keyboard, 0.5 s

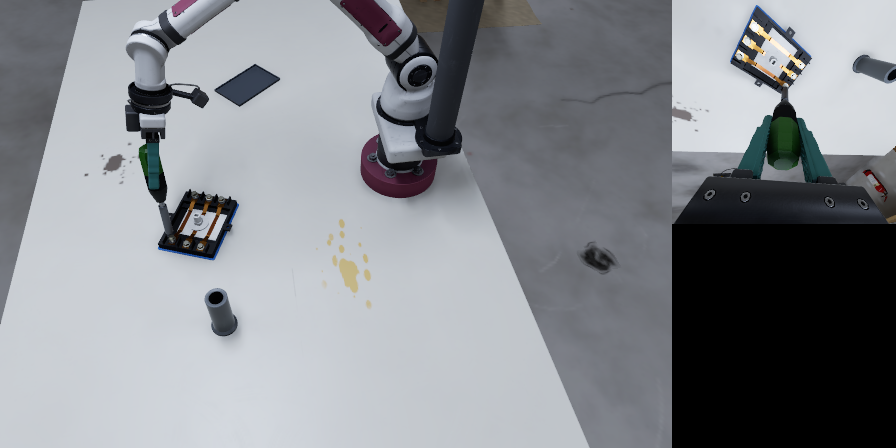R -331 725 685, -17 95 -25, 32 -19 -93, 34. Camera 1661, 0 78 62, 100 -1 0

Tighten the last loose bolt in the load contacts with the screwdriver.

> d2 f5 s1 x34
